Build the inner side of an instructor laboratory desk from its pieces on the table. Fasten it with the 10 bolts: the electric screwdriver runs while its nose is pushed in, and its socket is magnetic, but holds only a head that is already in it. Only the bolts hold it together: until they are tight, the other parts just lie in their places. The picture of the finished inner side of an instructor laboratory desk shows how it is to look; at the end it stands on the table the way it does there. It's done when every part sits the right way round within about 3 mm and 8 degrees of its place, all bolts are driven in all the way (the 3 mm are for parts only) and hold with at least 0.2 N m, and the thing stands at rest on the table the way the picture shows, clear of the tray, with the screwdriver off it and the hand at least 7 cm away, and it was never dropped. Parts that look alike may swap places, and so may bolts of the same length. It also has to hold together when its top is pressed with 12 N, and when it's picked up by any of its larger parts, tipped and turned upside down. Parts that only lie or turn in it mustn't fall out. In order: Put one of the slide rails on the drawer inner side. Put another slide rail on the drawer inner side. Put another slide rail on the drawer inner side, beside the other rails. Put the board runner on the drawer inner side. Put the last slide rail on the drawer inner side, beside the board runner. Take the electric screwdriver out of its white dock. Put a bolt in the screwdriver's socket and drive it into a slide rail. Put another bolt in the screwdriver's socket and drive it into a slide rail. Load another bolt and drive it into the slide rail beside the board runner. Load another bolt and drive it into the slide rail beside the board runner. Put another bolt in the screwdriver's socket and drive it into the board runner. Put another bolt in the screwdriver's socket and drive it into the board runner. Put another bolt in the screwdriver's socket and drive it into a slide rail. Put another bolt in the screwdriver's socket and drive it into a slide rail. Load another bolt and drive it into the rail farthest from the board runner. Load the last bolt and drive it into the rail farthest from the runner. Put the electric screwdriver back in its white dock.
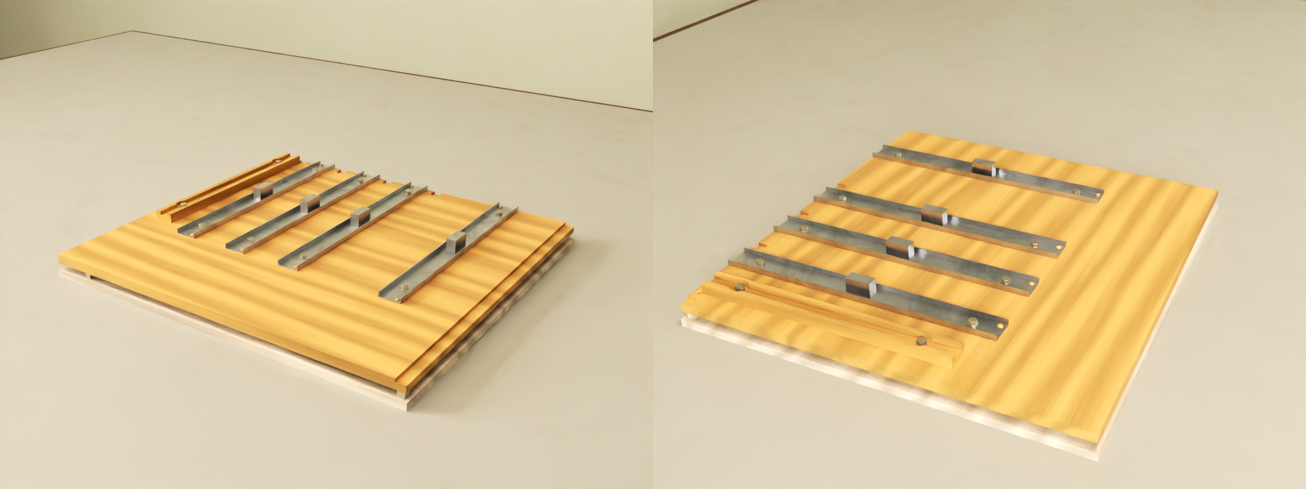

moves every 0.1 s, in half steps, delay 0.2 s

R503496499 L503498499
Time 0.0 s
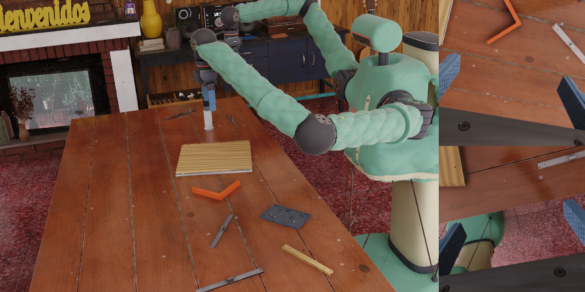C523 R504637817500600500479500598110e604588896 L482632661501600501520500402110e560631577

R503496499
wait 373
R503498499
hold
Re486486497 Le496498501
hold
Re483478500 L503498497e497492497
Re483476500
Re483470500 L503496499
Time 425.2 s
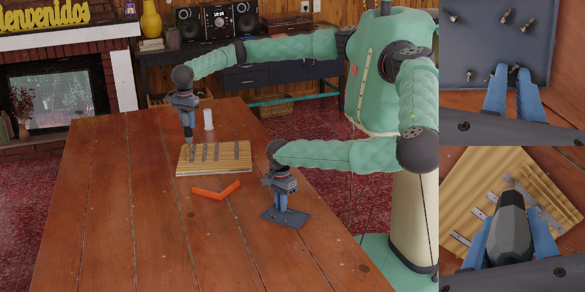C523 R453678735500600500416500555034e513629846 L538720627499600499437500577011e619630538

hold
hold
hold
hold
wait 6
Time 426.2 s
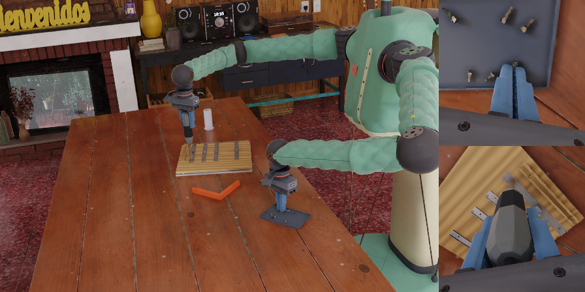C523 R453678735500600500416500555034e513629846 L538720627500600499437500577002e619630538

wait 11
R501504503 L501498503
R501498503 L501494503
R504488501 L501486503
R504476501 L501474503
R503466503 L502464505500502500500
R503458503 L504456508506510502500
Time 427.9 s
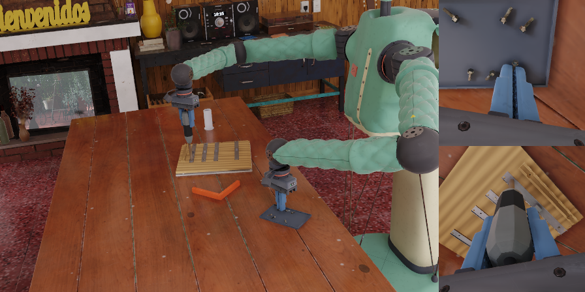C523 R453677734500600500416500555034e513628846 L537719627500600500437500577002e619629537

R506466502 L504456514514524503500
R510472497 L503458522527542507500e522486493
R515476488e493492485 L504464531537556511500
R526478479 L504468537543566517500e537500492
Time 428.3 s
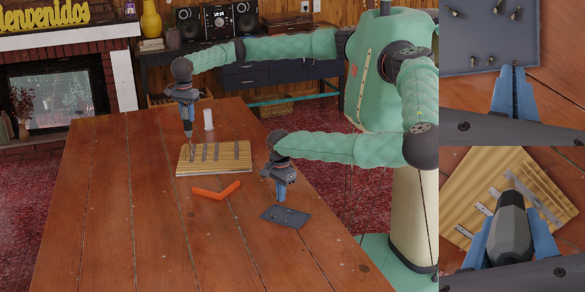C523 R454670734500600500416500555034e513626846 L538710629498600507448493585002e622627536

R537474473 L503470539545568522500
R548480466 L506478538545566528500
R551472456 L504472537545566535500
R554476455 L505472535544560538500
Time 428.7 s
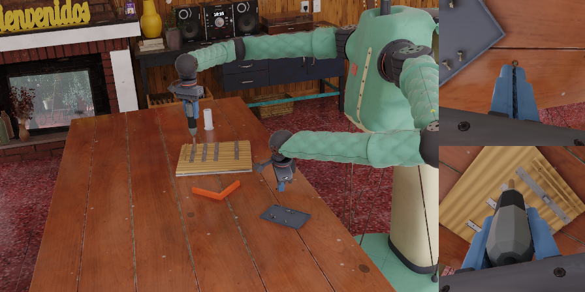C523 R460666729500600500416500555034e512624845 L538704636497592539496461592002e631625534

R554476460 L503470535543554542500
R554474460e485492469 L503470535541550546500
R552474459 L505470534540546550500e510524501
R552476459 L505470534541542552500
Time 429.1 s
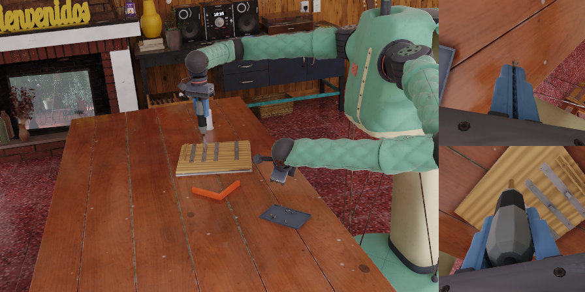C523 R471662719500600500416500555034e510623840 L538698644495574567547442567002e638628533

R553476457 L503468533540538554500
R555478458 L506472532541534559500
R554474460 L505470529540528562500
R560474455 L505470529540526562500
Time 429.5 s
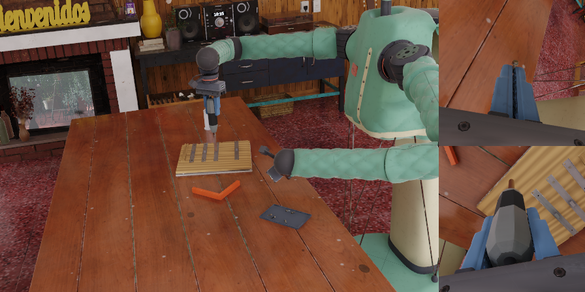C523 R483658710500600500416500555034e507621833 L539692650495549587583454531002e642633533

R566472451 L505472527535522557500
R570470446 L505476521530514547500
R570470444 L504484514519508530500e489528507
R573470443 L503490510509504516500
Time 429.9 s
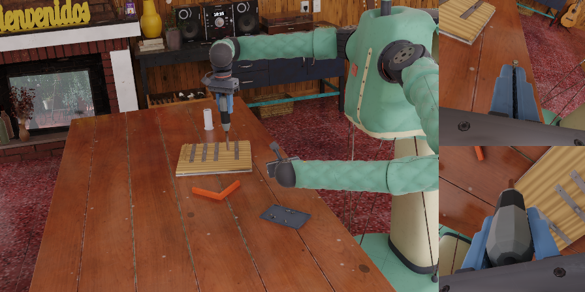C523 R496653699500600500416500555034e504619825 L539687656496521598599490506002e644642535

R572470445e486484432 L502494507
R572468445e487460434 Le490508503
R572468445e491436435
R570472446
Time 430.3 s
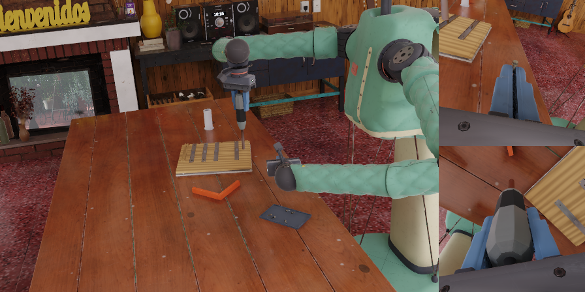C523 R511647686500600500416500555034e501616812 L539685657496514599600500504002e643644535

R568468443
R568470445
R567472447e497480423
R563476448
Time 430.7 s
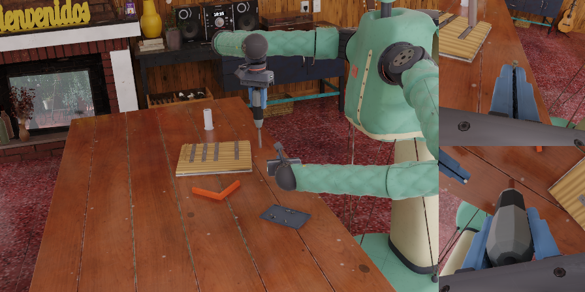C523 R526642673500600500416500555034e499606797 L539685657496514599600500504002e644646535

R556484448499500502500
R546492452
R532498462
R519502477
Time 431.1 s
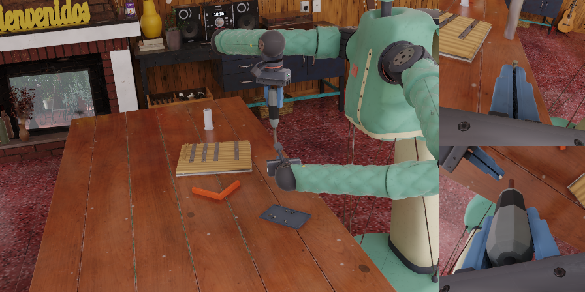C523 R539638661499600500416499555034e499601781 L539685657496514599600500504002e643645535

R510500491
R507496498
R504496501
hold
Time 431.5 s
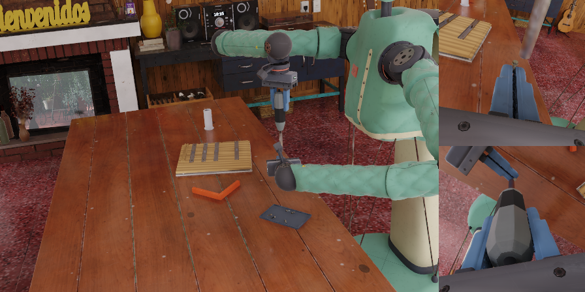C523 R542639656499600500416499555034e499601774 L539685657496514599600500504002e643645535

hold
hold
hold
R503494503
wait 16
R501496503
R498498506
R495502509
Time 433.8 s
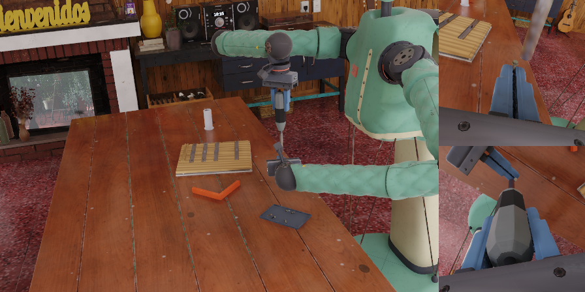C523 R542639656499600500416499555034e499601773 L539685657496514599600500504002e643645535

R492506510
R495508509
R498508506 L501496503
R501506503
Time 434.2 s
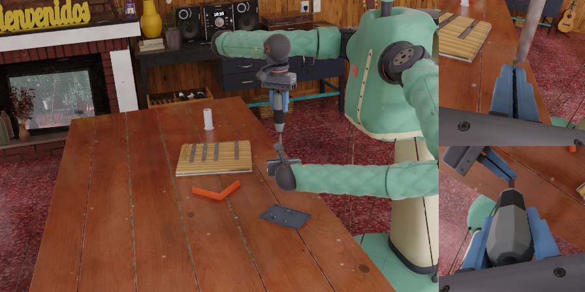C523 R541641657499600500416499555034e499602775 L539685657496514599600500504002e643645535

R502506501
R502506501
hold
L503492503
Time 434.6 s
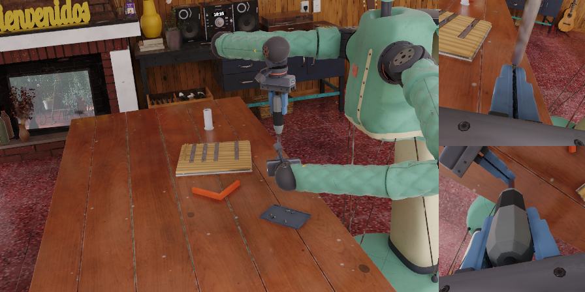C523 R540643658499600500416499555034e499603775 L539686657496515599600500504002e643645535

R503498503
R503494503
hold
R501496503
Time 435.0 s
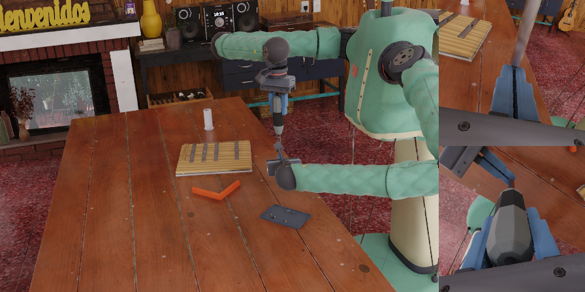C523 R540643658500600500416499555034e499603775 L539685657496515599600500504002e643645535

hold
hold
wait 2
L501496503502500501500
hold
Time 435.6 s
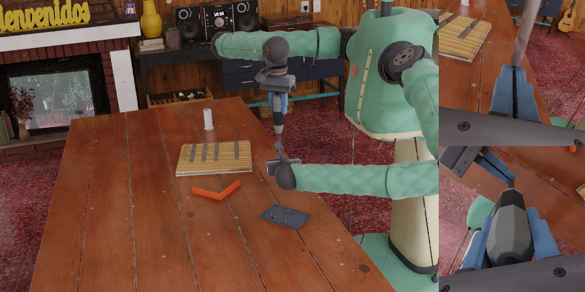C523 R540642658500600500416500555034e499603775 L539685657496514599600500504002e643645535

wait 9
R501498503
R501500503
R501504503
R501506503
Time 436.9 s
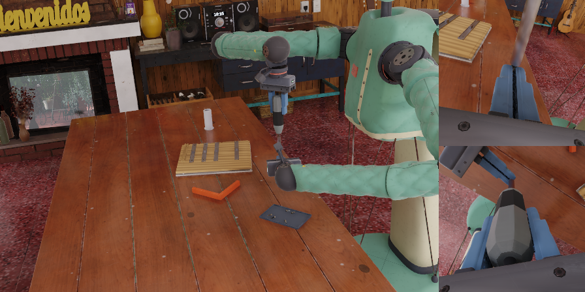C523 R540643658500600500416499555034e499603775 L539685657496514599600500504002e643646535

R501506503
hold
hold
R501502503
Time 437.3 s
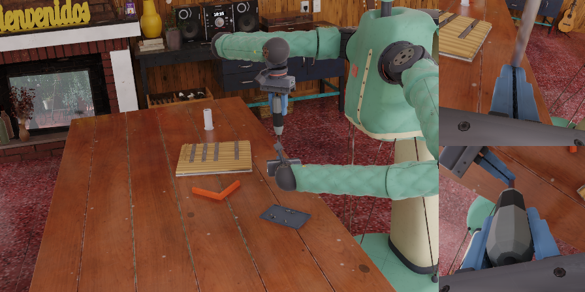C523 R540644658500600500416500555033e499604775 L539686657496514599600500504002e643646535

R501498503
R501494503
R501494503
R501494503
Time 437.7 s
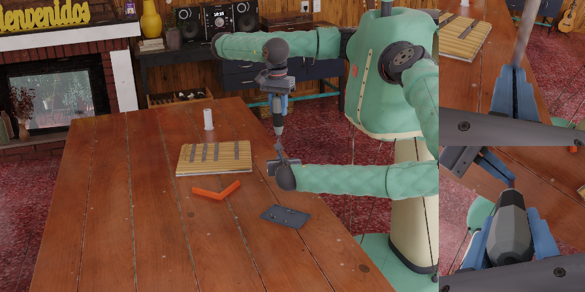C523 R540643658500600500416500555034e499604775 L539685657496514599600500504002e643646535

hold
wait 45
L502498501500500500514
hold
hold
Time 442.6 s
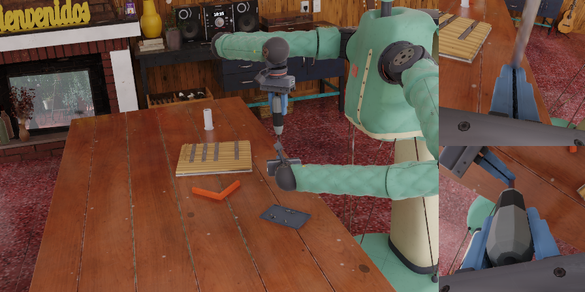C523 R540643658500600500416500555034e499604775 L539685657496514599600500504002e643646535

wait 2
R503492503 L502496501
R501488503 L503496497498500499500
R497484508 L503498486495500496500
R492480516 L504500476491498489500
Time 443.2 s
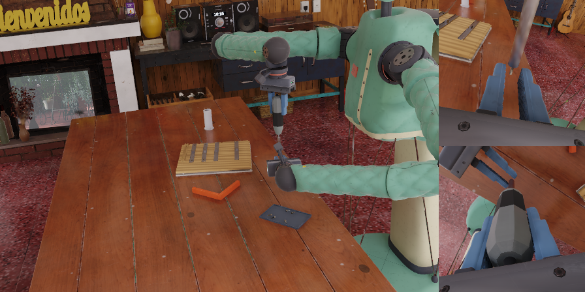C523 R540643658499600500416499555034e499604775 L539685657496513599600500504016e644645535

R481482531 L505510466481492474500
R467490546e498504548 L507520462471488460500
R457498557 L506526464463482449500e505458493
R453504562 L507532467456476443500
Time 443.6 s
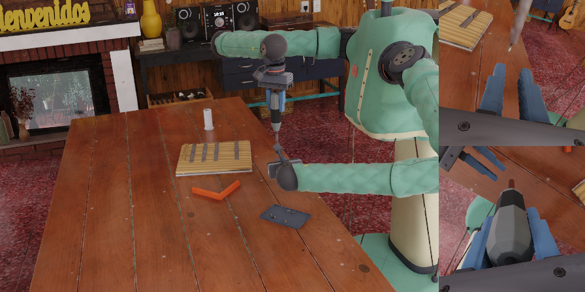C523 R538641661499600500416499555034e499603779 L540687651496521598599490507016e646641534

R453508562 L507534467455470442500
R454512560 L509536469456464444500
R453508558 L509530469456462449494
R452508560 L508530465456456451500
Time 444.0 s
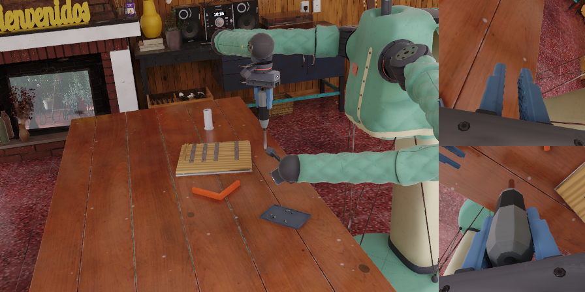C523 R528642673499600500416499555034e499604795 L542694643495551586585457531016e648632533

R451510561 L508532465453452452500
R453510562 L510532465453448458500
R452510564 L510530465454444463500
R450508565 L511530463452440467500
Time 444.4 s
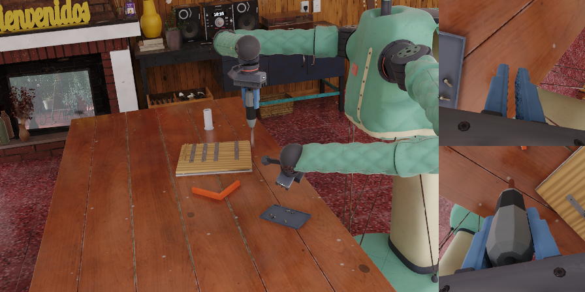C523 R517645686499600500416499555034e501608810 L543701636495578563549447569010e647628532

R450508565 L509530463450436472500e454500505
R445512568500500500500 L509530461448432478500
R444512571e520512560 L510524465455440484500
R441512573 L509520474463450489500
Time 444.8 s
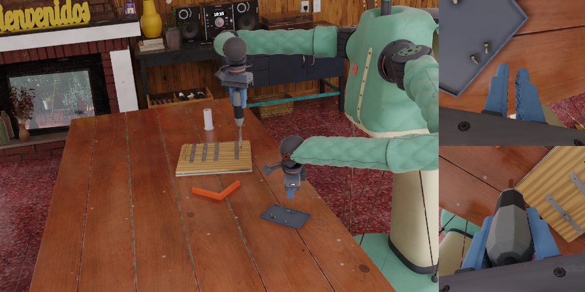C523 R505649700499600500416499555034e504611825 L545708627496595529500471596010e641627533

R438512574 L508510484475466493500
R440512575 L507506492487484495500
R440510576 L503500497494494498500
R437514578e525510549
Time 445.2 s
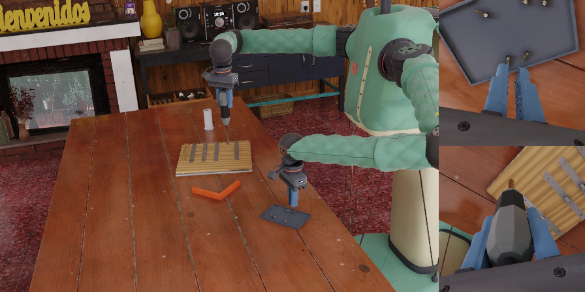C523 R492653715500600500416500555034e509614839 L547713621499600502463498593010e634628534

R437514578 Le491508501
R440512576e522508539
R442518575 L504500501
R440508575
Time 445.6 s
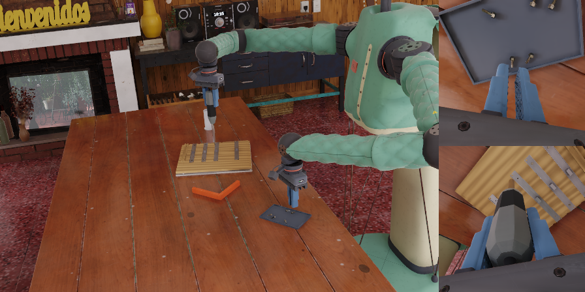C523 R478656731499600500416500555034e516616851 L547713620499600499460500592010e633627534

R444516576
R439514578
R440514576
R442512575e512504519
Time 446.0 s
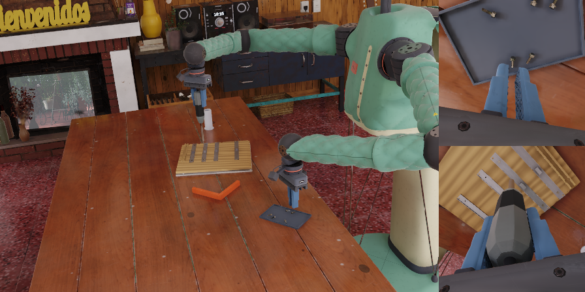C523 R465660747500600500416500555034e521618860 L547713620500600499460500592010e634628534

R444512571 Le489508501
R447510566
R461508550 L500494500
R474512538
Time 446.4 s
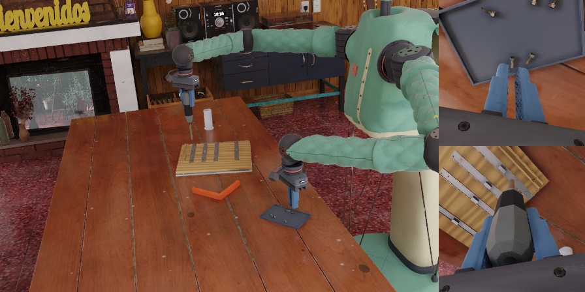C523 R451665764500600500416500555034e525619867 L547714620500600499461501592010e634629534

R486506523
R495502509
hold
hold
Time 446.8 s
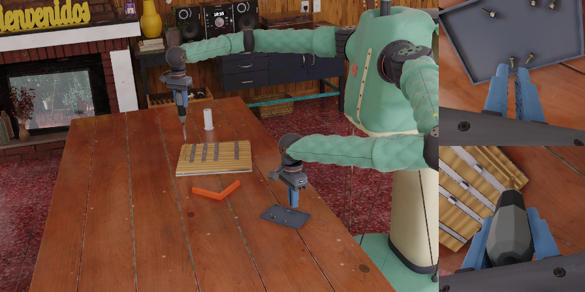C523 R445668772500600500416500555034e527620869 L547713620500600499460501592010e634629534

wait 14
R502496501
hold
R504500501
R504504501
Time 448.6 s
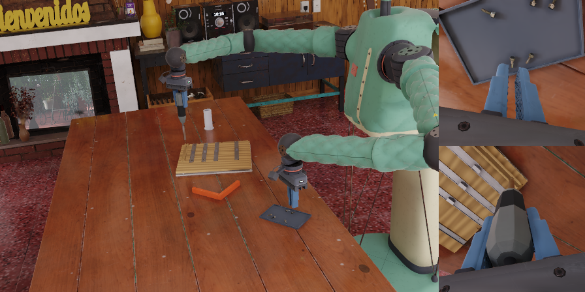C523 R444668772500600500416500555034e527620869 L547713620500600499460501592010e634629534

R504506501
R504506501
R504506501
R504506501
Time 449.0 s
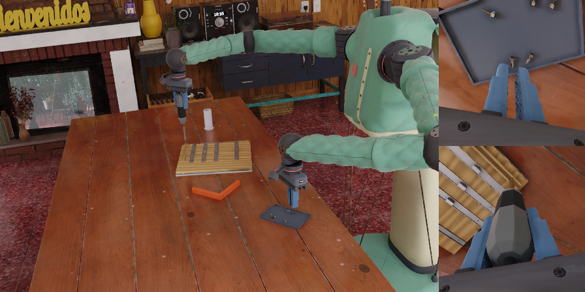C523 R445670772499600500416500555034e527621869 L547713620500600499460501592010e634629534

R504504501
R504502501
R502500501
R501500503
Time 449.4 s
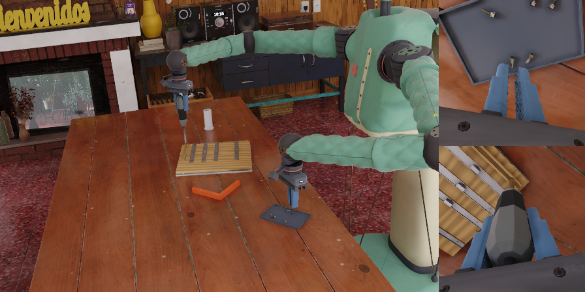C523 R445672772499600500416500555034e528622869 L547713620500600499460501592010e634629534

R501500503
hold
R502496501
hold
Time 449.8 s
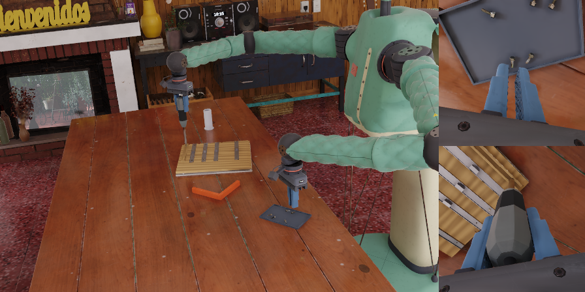C523 R445674773500600500416500555034e528622869 L547713620500600499460501592010e634629534

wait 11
R502498501
R502502501
R504506501
R504508501
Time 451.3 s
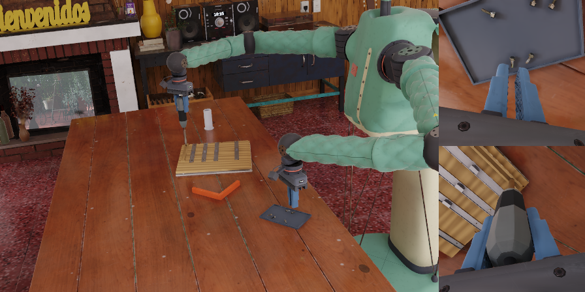C523 R445674773500600500416500555034e528622869 L547713620500600499460501592010e634629534

R502504501
R502504501
hold
hold
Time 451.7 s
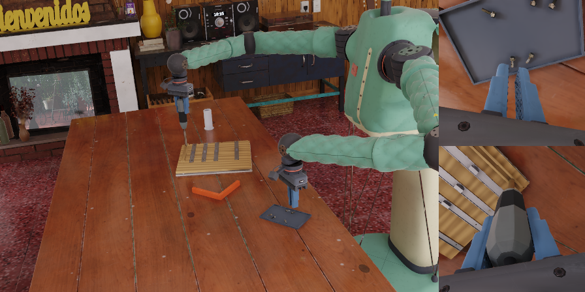C523 R445675772499600500416499555034e528623869 L547713620500600499460500592010e634629534

hold
R501504503e493528489
R501506503
hold
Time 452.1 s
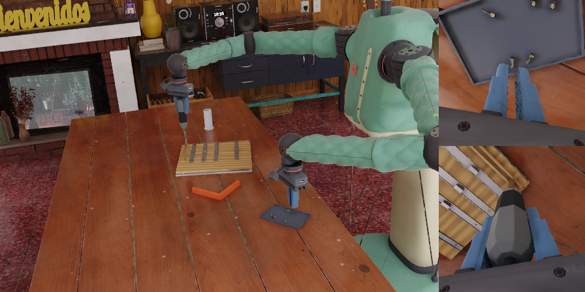C523 R445675772499600500416500555034e528623869 L547713620500600499460500592010e633629534

hold
R502506501
hold
hold
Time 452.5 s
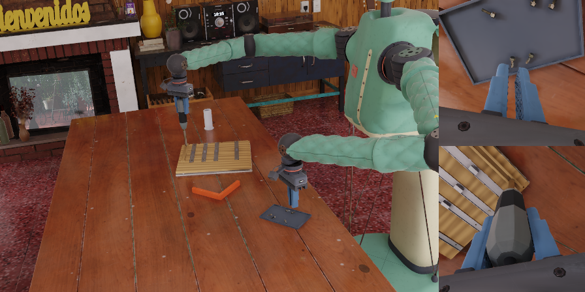C523 R445676772500600500416500555034e528626869 L547713620500600499460500592010e634629534

R501506503
hold
hold
hold
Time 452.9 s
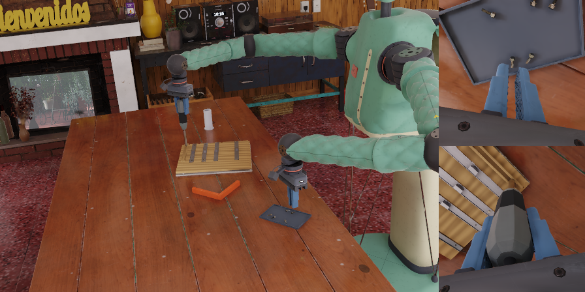C523 R445676772500600500416500555034e527626869 L547713620500600499460500592010e634629534

hold
R503506503
hold
hold
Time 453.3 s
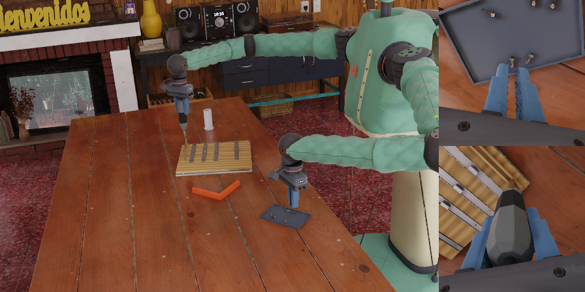C523 R445676772500600500416500555034e527626869 L547713620500600499460500592010e634629534

R502506501
hold
hold
hold
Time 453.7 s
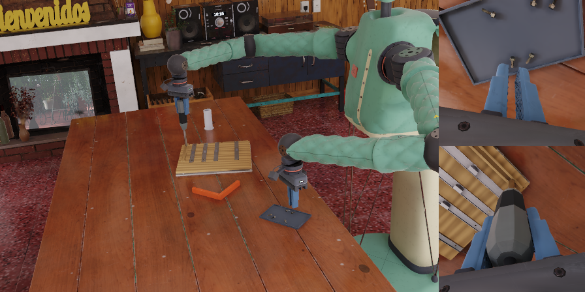C523 R445676772499600500416500555034e528626869 L547713620500600499460500592010e634629534

R501506503
hold
hold
hold
